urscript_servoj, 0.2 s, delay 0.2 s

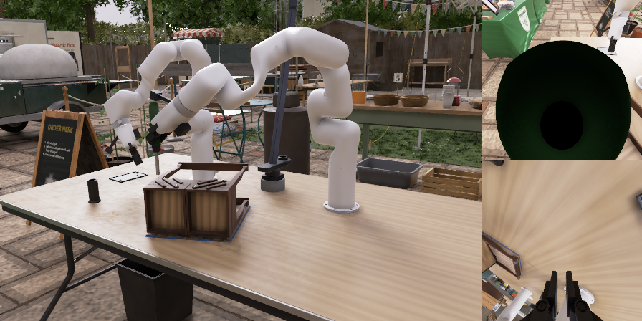R joints -88 -7 31 143 23 72 -28, 268 -517 120, 2 54 -84, -66 -62 -42, 12. L joints 11 14 16 102 55 52 87, 565 -47 308, 3 -78 -63, -100 -4 0, 29. Camera 1466 958 544, -77 -59 -23, -60 80 -3
servoj([-1.5408, -0.1157, 0.5487, 2.4918, 0.3933, 1.2613, -0.4939]) # right
rq_move(221) # right
servoj([0.1869, 0.2438, 0.2741, 1.7717, 0.9594, 0.9035, 1.5151]) # left
rq_move(171) # left

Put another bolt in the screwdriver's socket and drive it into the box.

servoj([-1.7157, -0.1877, 0.5699, 2.5777, 0.2873, 1.0209, 0.0262]) # right
servoj([0.1864, 0.2426, 0.2739, 1.7711, 0.9594, 0.9050, 1.5157]) # left
rq_move(255) # left
